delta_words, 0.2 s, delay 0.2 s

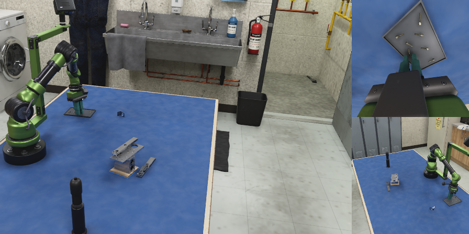R -471 810 1727, 9 99 -6, 54 0 84, 11. Camera 832, 3 42 91, 100 -6 0

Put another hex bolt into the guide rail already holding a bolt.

R left 1 down 4 away 1 cw 2
